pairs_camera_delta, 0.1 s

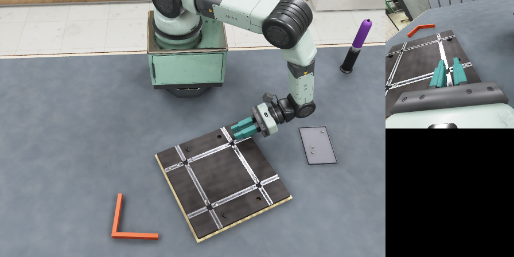R 143 12 1239, -90 41 11, -29 -78 56, 20. Camera 1071, 0 -58 -81

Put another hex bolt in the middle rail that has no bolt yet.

position x=+36 y=+4 z=-8 rotation rx=+2.5 ry=+8.0 rz=-3.2
